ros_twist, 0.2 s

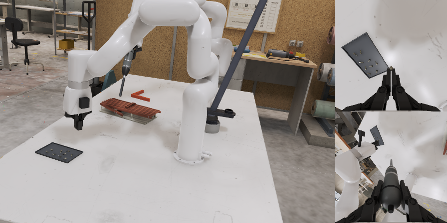R 397 128 355, -6 64 -77, -48 -69 -54, 35. L 495 417 106, 1 -1 -100, -60 -80 0, 2. Camera -17 1429 593, 15 -93 -35, -97 -20 10

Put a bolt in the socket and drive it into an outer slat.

right_twist: {linear: {x: 0.000, y: 0.000, z: 0.000}, angular: {x: 0.00, y: 0.00, z: 0.00}}
right_gripper: {position: 0.020}
left_twist: {linear: {x: -0.105, y: -0.068, z: 0.044}, angular: {x: -0.23, y: -0.25, z: -0.63}}
left_gripper: {position: 0.000}
